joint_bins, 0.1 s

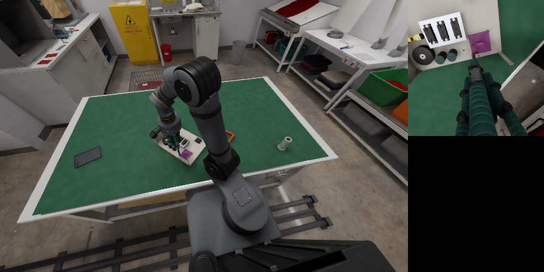R joints -17 -19 14 122 -15 51 39, 446 209 153, 0 -2 -100, -28 -96 2, 30. Torso joints 707. Base. Camera 12 153 772, 58 -13 -80, -22 -98 0

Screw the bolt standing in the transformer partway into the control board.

128 128 124 123 125 138 125 1 128 128 128 128
